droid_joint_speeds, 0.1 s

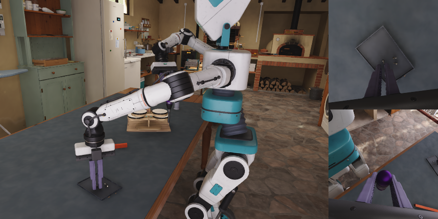R joints 119 12 -108 99 -28 56 112, 291 116 1042, -41 46 -79, 75 66 0, 35. L joints 92 73 -119 69 101 -65 123, 428 584 785, 0 0 -100, -77 -64 0, 10. Torso joints 346. Base. Camera -5 1240 1311, 27 -92 -29, -96 -29 4

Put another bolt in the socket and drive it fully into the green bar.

[0.00, 0.00, 0.00, -0.01, 0.00, 0.00, 0.00, 0.80, -0.06, -0.03, 0.00, 0.00, 0.01, 0.05, 0.18, 0.85, 0.000, 0.000, 0.000, 0.00]
